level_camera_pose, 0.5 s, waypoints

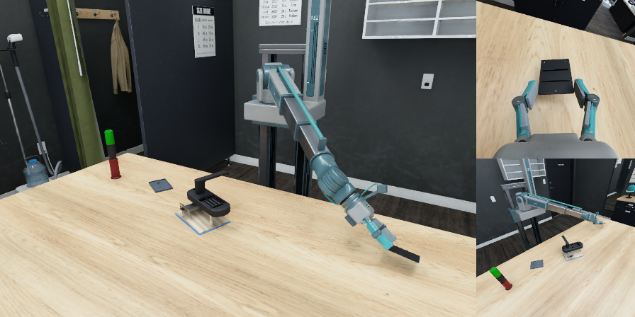R 420 553 776, 58 55 -59, -52 -31 -80, 66. Base. Camera 1378, -1 35 93, 100 2 0
R605638444558555441448469420066 B500500500

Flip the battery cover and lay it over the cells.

R581630453557567453510438422055 B500501500
